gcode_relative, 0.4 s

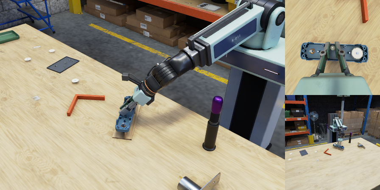R 585 -230 60, 41 -52 -75, -78 -62 0, 15. Base. Camera 1169 420 753, -59 -56 -58, -69 73 0

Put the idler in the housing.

G91 G1 X0.0 Y0.0 Z0.0 A0.0 B0.0 C0.0 S29.8
